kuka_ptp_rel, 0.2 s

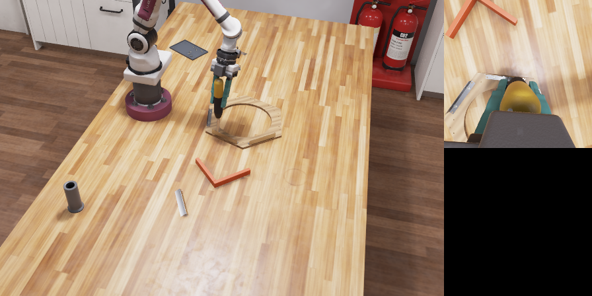R joints 5 14 124 -37 56 104, 290 -94 152, -9 -28 -96, -95 32 0, 31. Camera 603 -1361 1107, -17 73 -66, 97 25 2

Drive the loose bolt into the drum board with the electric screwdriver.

PTP_REL {A1 0.05, A2 0.02, A3 0.10, A4 -0.01, A5 -0.14, A6 0.06}
GRIP(20.5)
